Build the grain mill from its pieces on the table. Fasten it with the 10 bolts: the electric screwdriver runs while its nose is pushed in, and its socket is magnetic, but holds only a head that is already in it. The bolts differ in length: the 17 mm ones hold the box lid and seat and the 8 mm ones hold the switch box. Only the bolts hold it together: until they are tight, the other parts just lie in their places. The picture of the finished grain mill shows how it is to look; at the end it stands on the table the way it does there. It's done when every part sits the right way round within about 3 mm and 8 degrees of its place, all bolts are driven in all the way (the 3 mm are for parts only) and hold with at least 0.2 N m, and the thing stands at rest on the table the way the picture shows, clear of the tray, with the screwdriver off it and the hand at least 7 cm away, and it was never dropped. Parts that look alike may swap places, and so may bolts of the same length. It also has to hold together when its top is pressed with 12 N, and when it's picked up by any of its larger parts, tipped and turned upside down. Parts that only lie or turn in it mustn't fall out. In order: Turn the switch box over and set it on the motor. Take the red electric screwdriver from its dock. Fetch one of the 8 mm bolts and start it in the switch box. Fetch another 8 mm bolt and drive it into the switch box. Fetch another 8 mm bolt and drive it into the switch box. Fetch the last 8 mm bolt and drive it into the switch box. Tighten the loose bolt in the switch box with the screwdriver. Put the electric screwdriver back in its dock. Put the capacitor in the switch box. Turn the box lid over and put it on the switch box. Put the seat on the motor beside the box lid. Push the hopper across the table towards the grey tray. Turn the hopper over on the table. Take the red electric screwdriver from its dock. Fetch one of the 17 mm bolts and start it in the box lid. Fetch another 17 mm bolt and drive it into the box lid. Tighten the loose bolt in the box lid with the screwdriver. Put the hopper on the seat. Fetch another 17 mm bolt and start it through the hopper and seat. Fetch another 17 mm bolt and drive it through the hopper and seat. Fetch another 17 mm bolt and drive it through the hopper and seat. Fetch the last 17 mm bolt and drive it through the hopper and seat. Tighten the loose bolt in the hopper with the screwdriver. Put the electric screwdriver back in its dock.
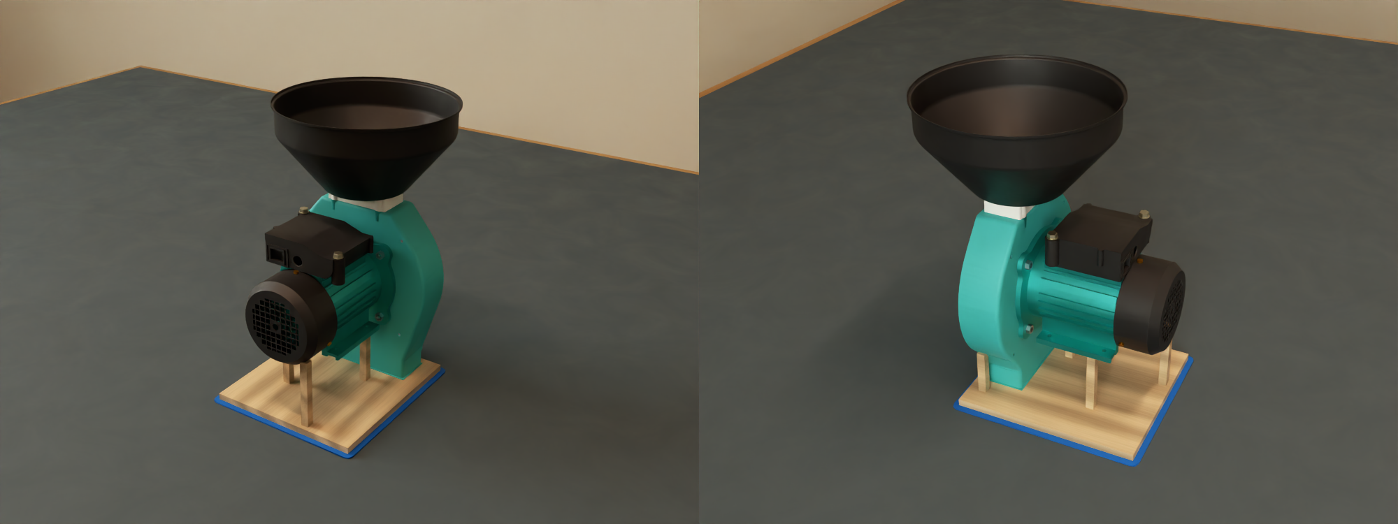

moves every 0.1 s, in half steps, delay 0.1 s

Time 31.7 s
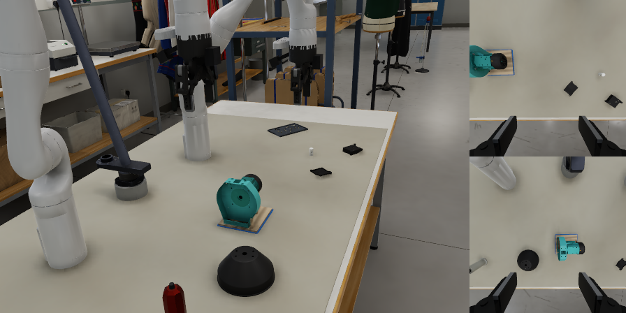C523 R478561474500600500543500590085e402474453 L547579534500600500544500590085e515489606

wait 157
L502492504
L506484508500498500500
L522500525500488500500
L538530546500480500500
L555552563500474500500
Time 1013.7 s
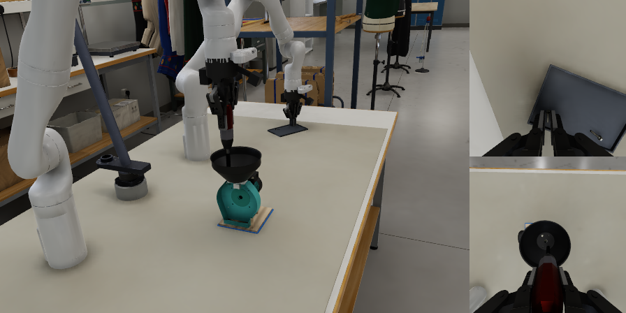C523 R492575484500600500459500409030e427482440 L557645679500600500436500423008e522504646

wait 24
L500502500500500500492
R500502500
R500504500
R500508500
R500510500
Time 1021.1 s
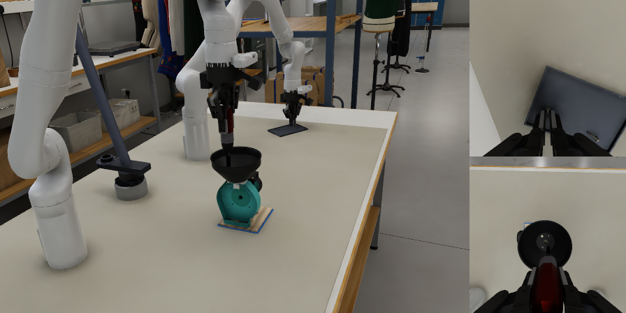C523 R492577484500600500459500409030e428483440 L557645678500600500436500423006e522503645

hold
hold
hold
hold
hold
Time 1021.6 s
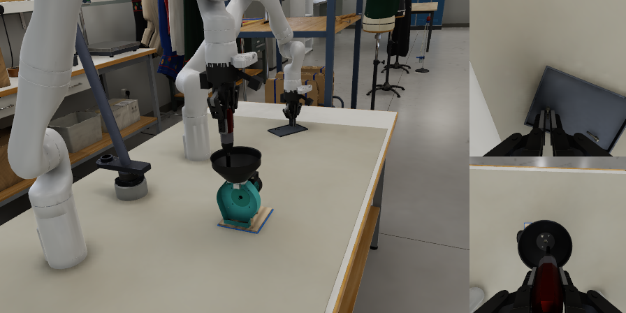C523 R491577484500600500460500409030e428483440 L557645678500600500436500423006e522503645

hold
hold
L500502500500500500495
hold
hold
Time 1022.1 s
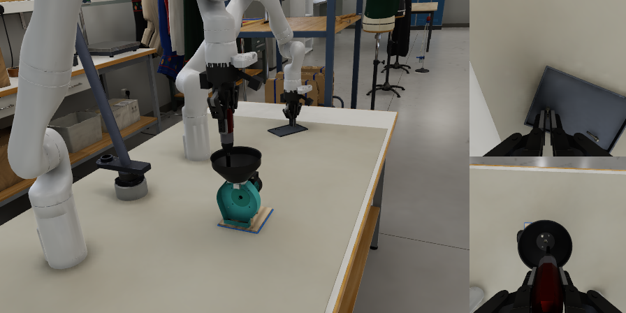C523 R491577484500600500460500408030e428483440 L557645678500600500436500423004e522503645

hold
hold
hold
hold
hold
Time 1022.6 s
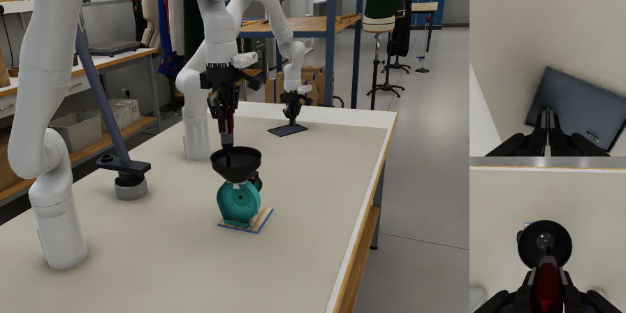C523 R492577484500600500459500409030e428483440 L557645678500600500436500423002e522503645

hold
hold
L500498500
L500484500
L501470502
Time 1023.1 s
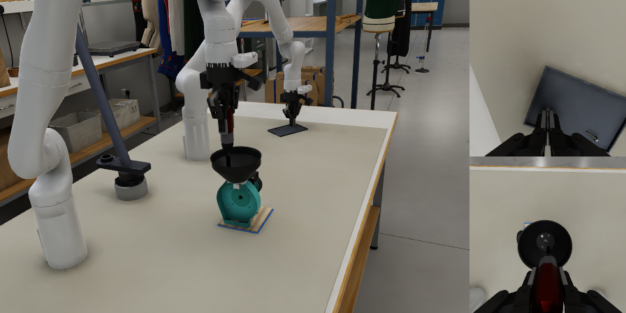C523 R492577484500600500459500409030e428483440 L556645677500600500436500423002e522503645

L503466501
L500476500
hold
hold
hold
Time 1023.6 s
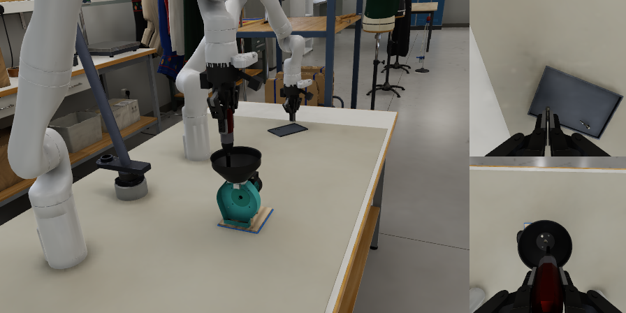C523 R492577484500600500459500409030e428483440 L557639677500600500436500423002e519500643

hold
hold
hold
L499496498
L498480496
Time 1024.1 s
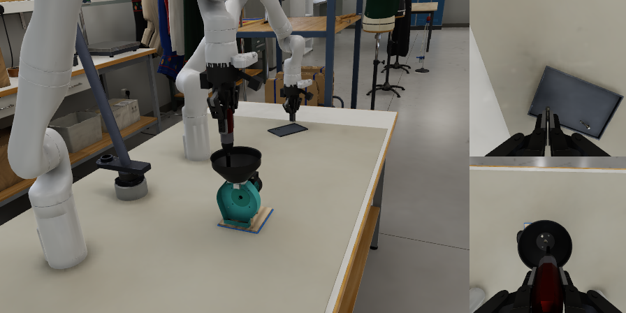C523 R492577484500600500459500409030e428483440 L557639677500600500436500423002e519500643

L498466486497504503500
L497462460493512510500
L492470429489522514500
L491476407486530517500e510494465
L489484398482532519500
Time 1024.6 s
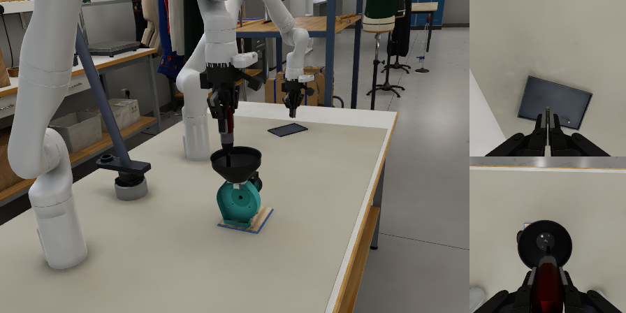C523 R492577484500600500459500409030e428483440 L555631667493600495428492431002e517496639

L490490390480532520500
L488490391478532519500
L489490389476534520500
L492490390475532518500
L492488390474532516500
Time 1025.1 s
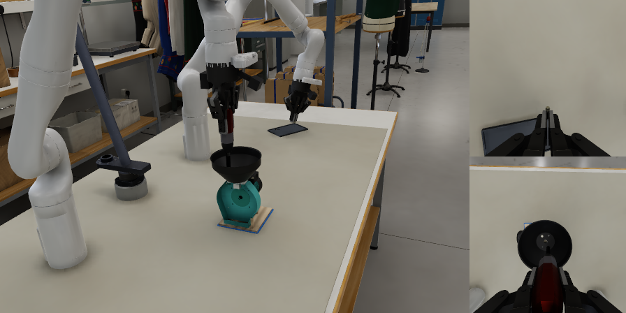C523 R492577484500600500459500409030e428483440 L553627639473595482414468459002e521497632

L488486391473530514500
L487486388471530513500
L487486388469530514500
L489486389469528514500
L487486389468526512500
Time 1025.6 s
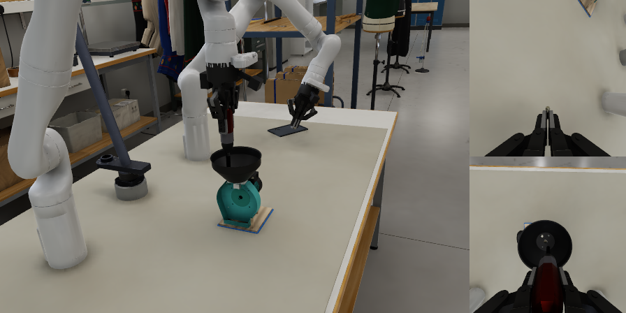C523 R492577484500600500459500409030e428483440 L550624610455584470413452494002e528502629

L485486393467526510500
L479486400467526509500
L473488402465524509500e533532490
L467490407465522509500
L460486411462520508500
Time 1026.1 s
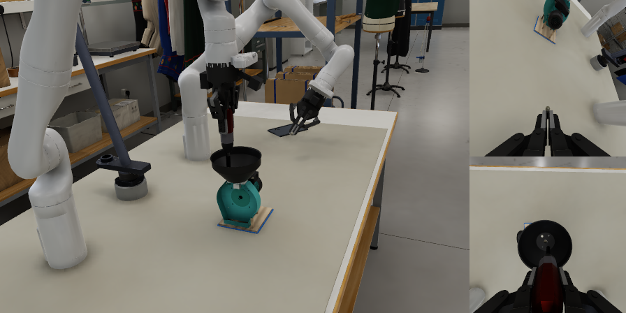C523 R492577484500600500459500409030e428483440 L545621583440569459420448530002e537510626

L452482414462520508500
L445482417461520507500
L438484421461518507500
L431486426461514507500
L423486432460514505500
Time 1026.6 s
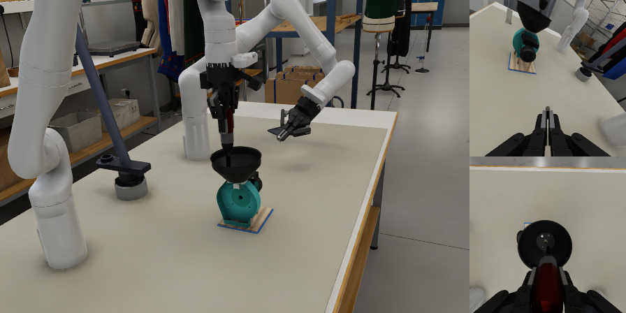C523 R492577484500600500459500409030e428483440 L531617560428549451432459560002e543518626

L418484434460512503500
L415486438460512503500
L417486437458510504500e525546506
L417484437458508504500
L415486438460506505500
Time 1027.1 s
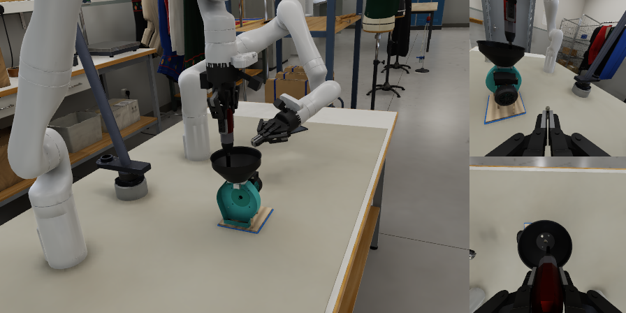C523 R492577484500600500459500409030e428483440 L510614542420527446441483579002e549528628

L418490440466504502500
L428496447475502503500
L441502456485500500500
L457504469
L474504481
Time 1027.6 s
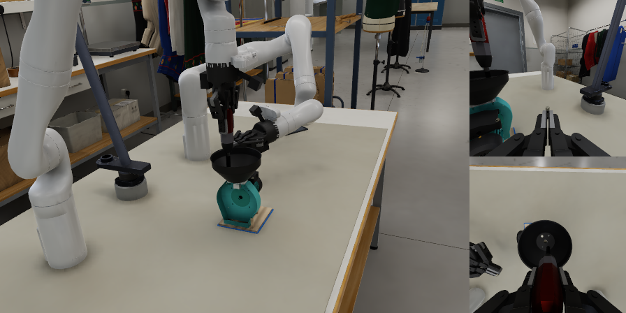C523 R492577484500600500459500409030e428483440 L491612528418512444444502583002e556543626

L486504493
hold
L500500500
hold
hold
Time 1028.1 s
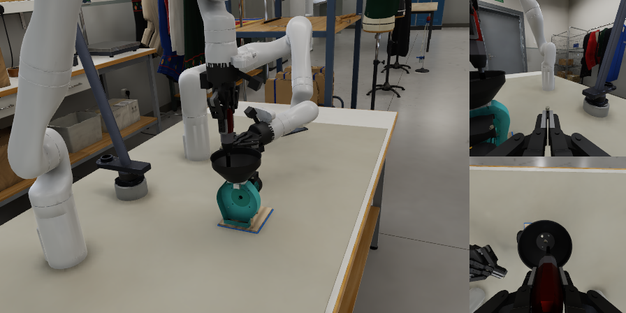C523 R492577484500600500459500409030e428483440 L488612526418512444443501582002e557544624

hold
hold
hold
hold
hold
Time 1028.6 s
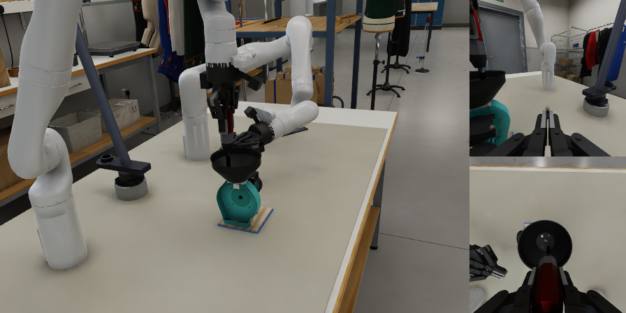C523 R492577484500600500459500409030e428483440 L488612526418512444443501582002e557544624

hold
hold
hold
hold
hold
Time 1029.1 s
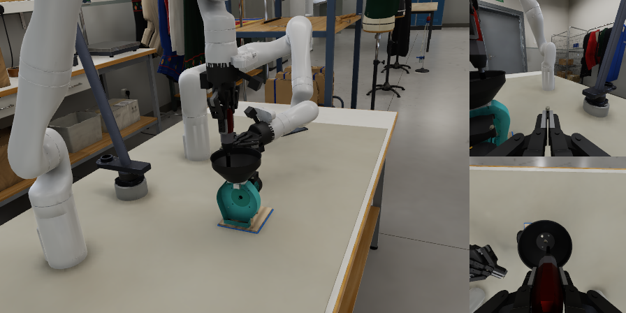C523 R492577484500600500459500409030e428483440 L488612526418512444443501582002e557544624

hold
hold
hold
hold
hold
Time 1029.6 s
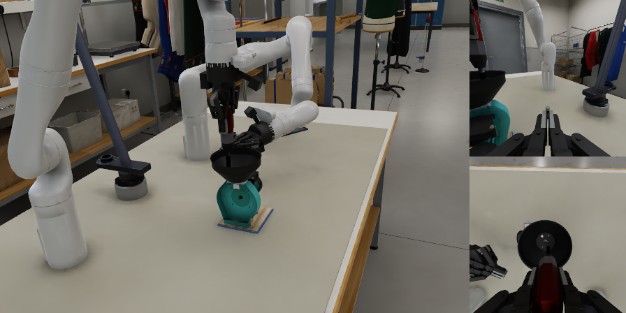C523 R492577484500600500459500409030e428483440 L488612526418512444443501582002e557544624

hold
hold
hold
hold
hold
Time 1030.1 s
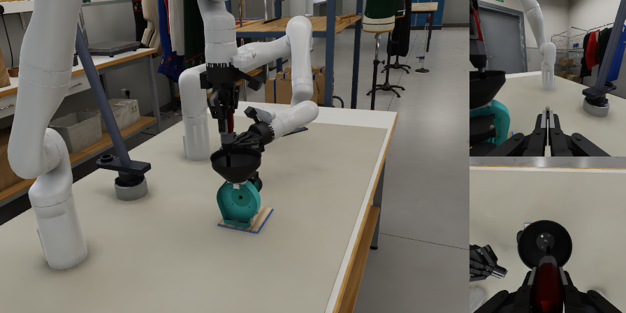C523 R492577484500600500459500409030e428483440 L488612526418512444443501582002e557544624

hold
hold
hold
hold
hold
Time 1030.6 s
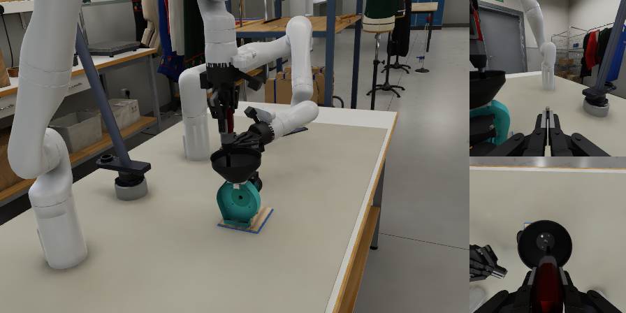C523 R492577484500600500459500409030e428483440 L488612526418512444443501582002e557544624

hold
hold
hold
hold
hold
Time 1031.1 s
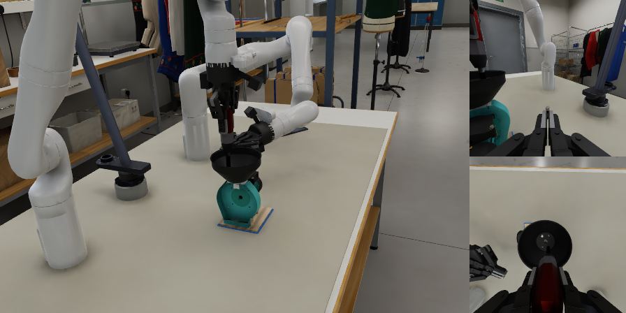C523 R492577484500600500459500409030e428483440 L488612526418512444443501582002e557544624

hold
hold
R500504500
R500494500
R500480500
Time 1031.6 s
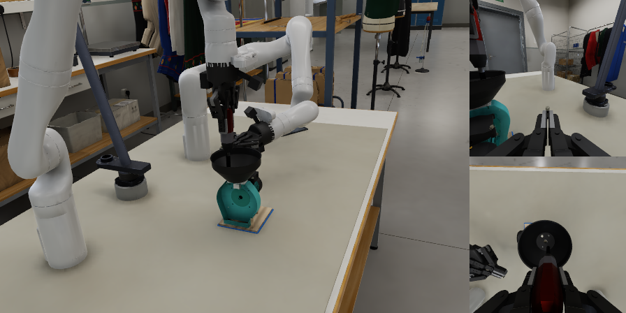C523 R492577484500600500459500409030e428483440 L488612526418512444443501582002e557544624

R502462499
R502438499
R502430499e492496501
R499428503
R497432512500506500500
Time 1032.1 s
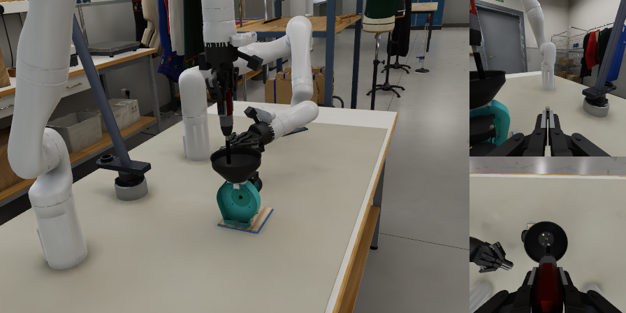C523 R492564483500600500458501409030e425481441 L488612526418512444443501582002e557544624

R494446531500512500500
R492472561498526501500e505496546
R489494586498536501500e504494568
R485508599500540500500e501494576
R486510596501540497500e497496571
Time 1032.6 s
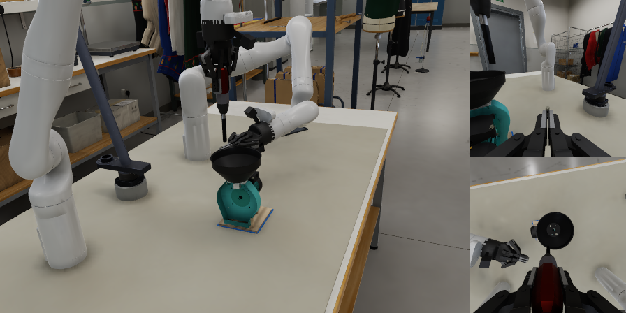C523 R490556498500600500440500420030e426480450 L488612526418512444443501582002e557544624

R488520595502542499500e499500571
R489528593500542500500e502504572
R492534578500536500500
R493532562500528500500
R497530537500516500500
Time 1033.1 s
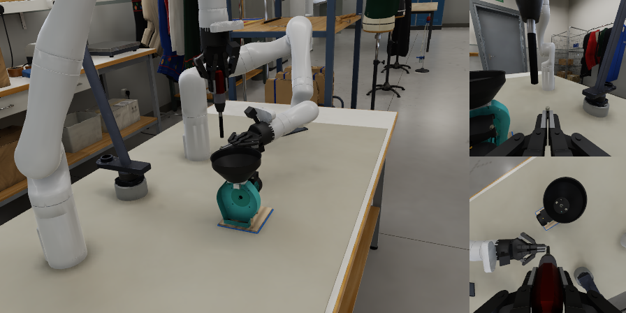C523 R487563521500600500416500446030e427481468 L488612526418512444443501582002e557544624

R497526517500506500500
R499514503
hold
hold
hold
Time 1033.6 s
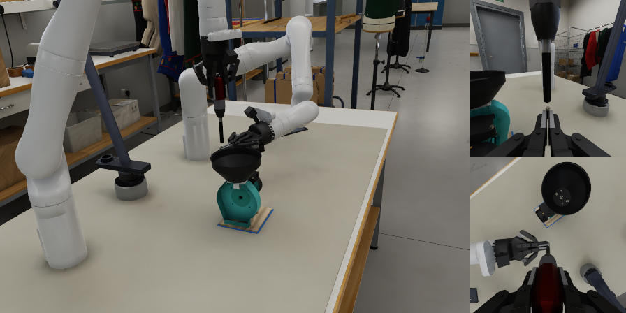C523 R486567524500600500413500450030e429482471 L488612526418512444443501582002e557544624

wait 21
R500502500
R497508499
R495512498
R497510499
R500506500
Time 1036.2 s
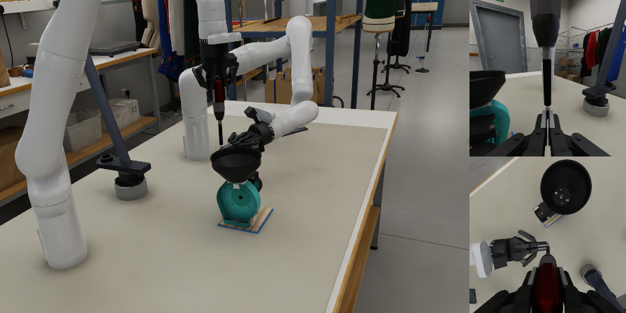C523 R486570524500600500413500450030e429482471 L488612526418512444443501582002e557544624

R500504500
R500504500
R501502502
R498502501500490500500
R499502503502462499500e517504479
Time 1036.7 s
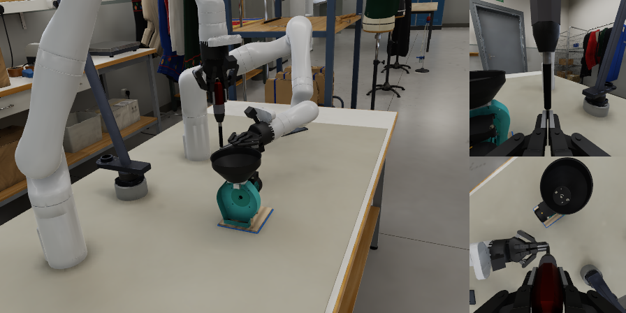C523 R486571524500600500414500450030e429482471 L488612526418512444443501582002e557544624

R498502501502440499500e535510460 L500498500
R500502500501430502500e547518454
R500500500501430502500e553524452
R501500502501432502500e556528455
R500500500503436501500
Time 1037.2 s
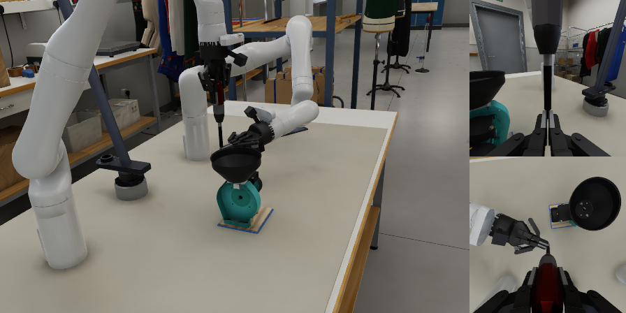C523 R485571524501600500454500411030e437485462 L488612526418512444444501583002e557543624

R501500502503438501500
R501500502501440502500e525514487
R501500502500440500500
R500498500500444500500
R500500500501476502500
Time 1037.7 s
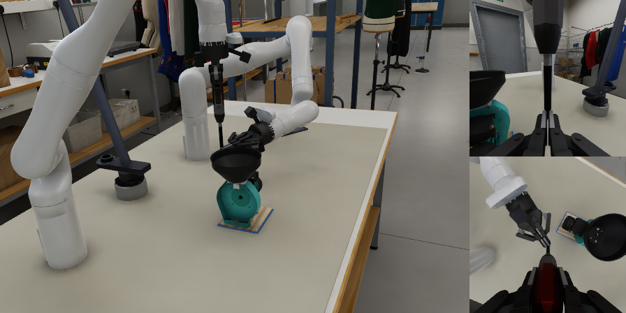C523 R486571525500600500509500400030e445490457 L488612526418512444443501582001e557544624

R500500500501512502500
R498500501502520499500
hold
R498500501500502500500
hold
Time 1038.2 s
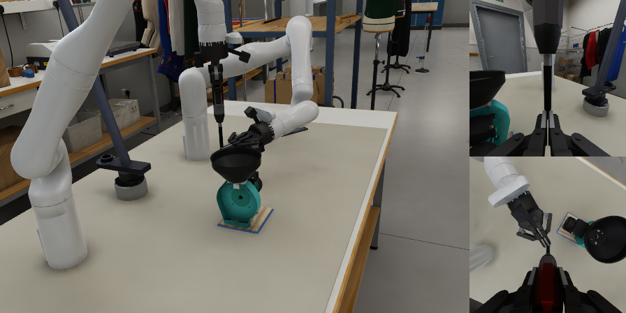C523 R486571525501600500507500400030e445489457 L488612526418512444443501582001e557544624

hold
hold
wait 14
L500500500500500500514
L500500500500500500508
hold
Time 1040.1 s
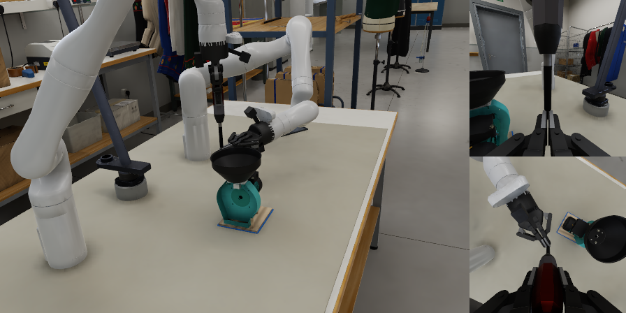C523 R485571525500600500507500400030e445490457 L488612526418512444443501582011e557544624

hold
hold
hold
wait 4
R500492500 L505500502
R500478500 L518496511
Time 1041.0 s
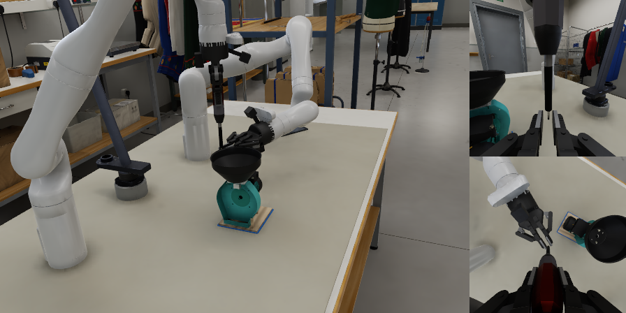C523 R486571525500600501507501400030e445490457 L488612526418512444443501582014e557544624

R502464495500502500500 L532496523
R504454479500510500500e489492490 L547496536501500497500e487478519
R509448456500518500500 L560500545503502492500
R512444435500528500500 L571504556506502484500
R515446421500532500500 L575512563508502479500
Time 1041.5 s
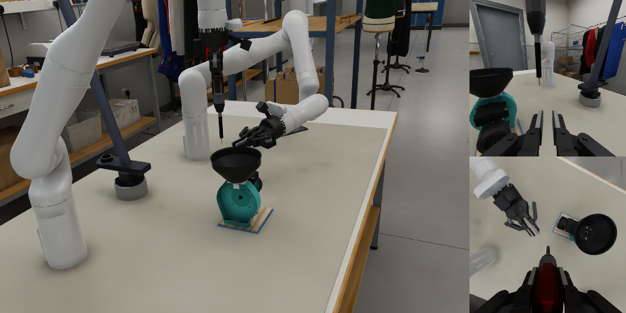C523 R487561518500600501497501400030e442488455 L500612535419517444444502583014e554539629

R518452413500534500500 L581516567509502476500
R519464410498534501500 L581518569509502476500
R520482408498534501500 L581516569509504476500
R520500412500530500500e477494464 L581516569509504476500
R514522434500522500500 L582516566511504475500
